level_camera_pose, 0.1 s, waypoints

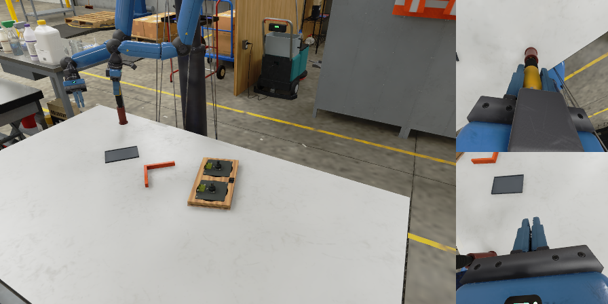R -712 622 1353, 36 67 -65, -87 0 -49, 7. L -572 605 1479, -14 99 -3, -23 0 97, 31. Base. Camera 791, 0 55 83, 100 -1 0
R322656588536567435413500451007 L357651620486599497477500597031 B500500500

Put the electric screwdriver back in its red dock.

R322655588535567434412499452009 L357653619485599497477500597000
